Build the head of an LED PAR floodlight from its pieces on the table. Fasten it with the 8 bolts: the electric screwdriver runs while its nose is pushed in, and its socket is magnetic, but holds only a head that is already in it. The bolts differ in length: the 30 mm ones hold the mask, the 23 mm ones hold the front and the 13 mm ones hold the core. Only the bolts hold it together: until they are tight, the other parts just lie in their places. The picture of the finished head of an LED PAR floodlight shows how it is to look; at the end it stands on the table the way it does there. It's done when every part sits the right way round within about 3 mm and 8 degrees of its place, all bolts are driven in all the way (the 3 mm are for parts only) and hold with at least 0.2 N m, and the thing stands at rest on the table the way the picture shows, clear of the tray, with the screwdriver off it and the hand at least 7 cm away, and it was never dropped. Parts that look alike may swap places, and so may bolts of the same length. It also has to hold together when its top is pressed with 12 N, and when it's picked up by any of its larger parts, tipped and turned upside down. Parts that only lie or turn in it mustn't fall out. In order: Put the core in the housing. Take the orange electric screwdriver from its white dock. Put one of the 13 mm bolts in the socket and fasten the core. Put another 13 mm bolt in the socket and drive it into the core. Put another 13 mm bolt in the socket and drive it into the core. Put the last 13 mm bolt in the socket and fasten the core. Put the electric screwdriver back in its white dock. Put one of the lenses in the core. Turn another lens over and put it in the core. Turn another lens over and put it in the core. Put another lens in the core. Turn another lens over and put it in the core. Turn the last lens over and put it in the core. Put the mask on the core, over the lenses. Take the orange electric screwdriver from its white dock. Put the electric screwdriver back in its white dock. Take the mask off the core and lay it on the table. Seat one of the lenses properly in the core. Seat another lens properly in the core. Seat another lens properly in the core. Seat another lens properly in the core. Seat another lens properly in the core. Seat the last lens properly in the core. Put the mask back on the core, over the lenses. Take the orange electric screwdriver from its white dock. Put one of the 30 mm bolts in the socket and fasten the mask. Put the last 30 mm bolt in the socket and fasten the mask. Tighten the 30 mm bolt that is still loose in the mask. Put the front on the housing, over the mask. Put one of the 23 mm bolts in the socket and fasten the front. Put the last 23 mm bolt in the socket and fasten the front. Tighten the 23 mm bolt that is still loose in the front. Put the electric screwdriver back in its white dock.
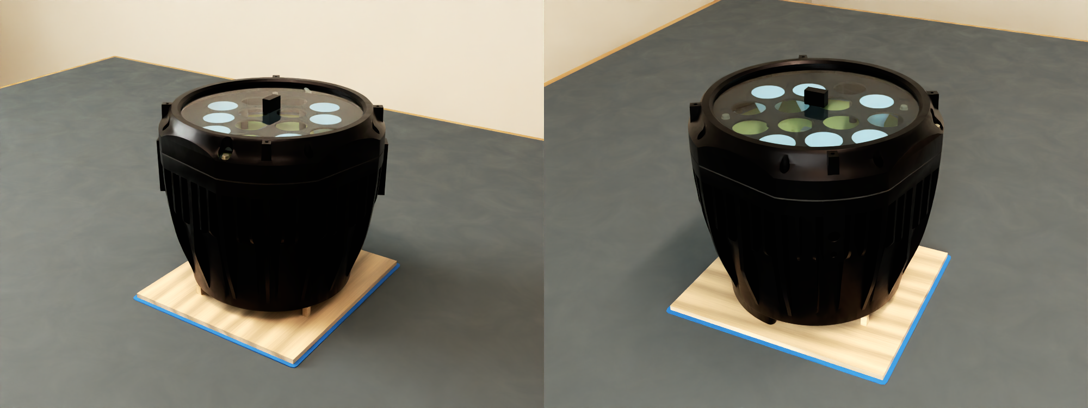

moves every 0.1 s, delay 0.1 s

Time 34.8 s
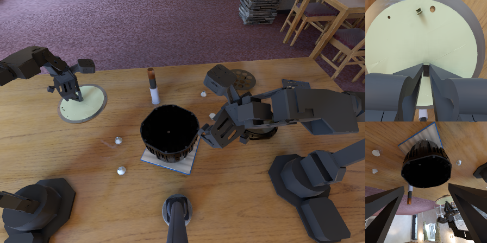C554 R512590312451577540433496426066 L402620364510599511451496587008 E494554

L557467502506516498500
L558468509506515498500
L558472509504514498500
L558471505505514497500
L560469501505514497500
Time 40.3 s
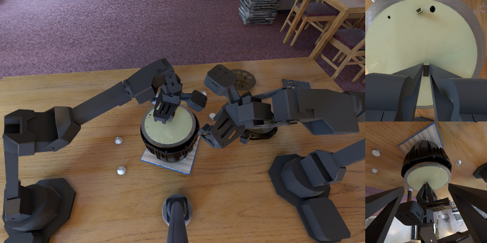C554 R512590312451577540433496426066 L487618337504600497529502596008 E494554

L501479497
L501478497504500494500
L502476496
L502474495
L503473494
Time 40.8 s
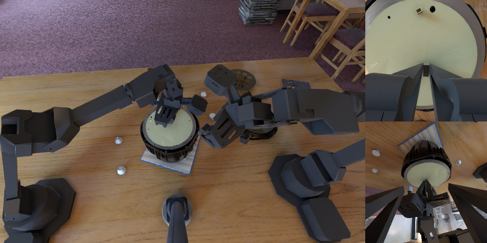C554 R512590312451577540433496426066 L488621337504600497529501596008 E494554

L502474493
L501474496503500494500
L499473499
L499472500502500493500
L499473500
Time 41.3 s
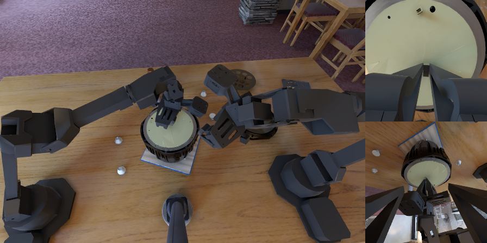C554 R512590312451577540433496426066 L488622336503600497529501596008 E494554

L499474500
L499474501502501493500
L498474501502501492500
hold
L498473501502500493500
